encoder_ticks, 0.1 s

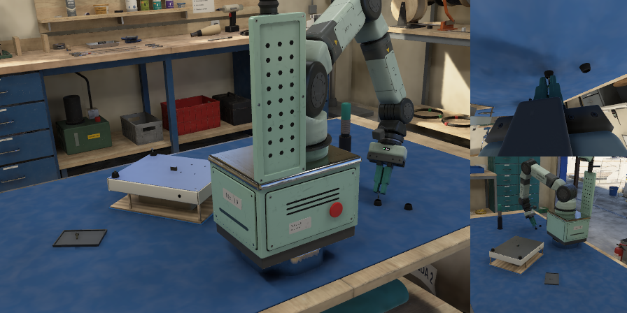R joints 63 61 -15 104 10 48 -23, 71 -372 39, -25 46 -85, -86 -51 -3, 8. Camera -847 588 608, 82 -46 -34, -50 -86 -5
2759,2747,1877,3228,2159,2591,1781,8

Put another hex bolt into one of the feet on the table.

2762,2753,1878,3228,2160,2585,1780,0
